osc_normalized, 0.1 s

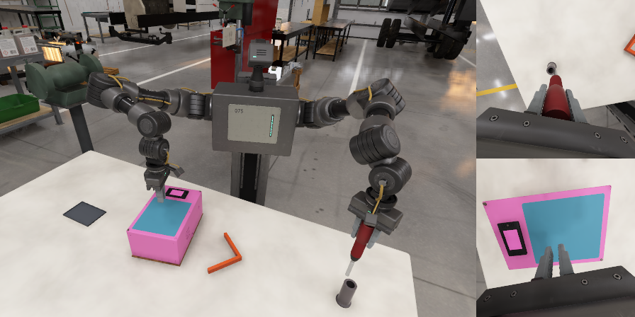R 443 -311 196, 0 0 -100, 100 1 0, 12. L 640 321 290, 0 -1 -100, -71 -71 1, 35. Base. Camera 1168 5 838, -85 -5 -53, -9 100 4

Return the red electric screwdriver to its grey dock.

[0.000, 0.000, 0.000, 0.000, 0.000, 0.000, 0.78, 0.006, 0.035, -0.027, 0.000, 0.000, 0.000, 0.60, 0.000, 0.000, 0.000]
